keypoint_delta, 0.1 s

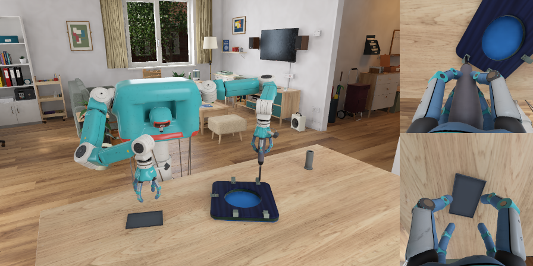R -222 583 969, 0 100 0, -38 0 -92, 69, tips 0 -42 123, 42 0 123, 0 41 123, -41 0 123. L 285 499 1208, 0 100 2, -30 2 -95, 22, tips 0 17 122, 18 0 122, 0 -18 122, -17 0 122. Base. Camera 703, -1 32 95, 100 2 0

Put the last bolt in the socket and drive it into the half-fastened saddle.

R500500500502500504498500496t500500500i500500500m500500500r500500500 L500503499505499515496499486t501469476i457498460m502543459r541498462 B500500500
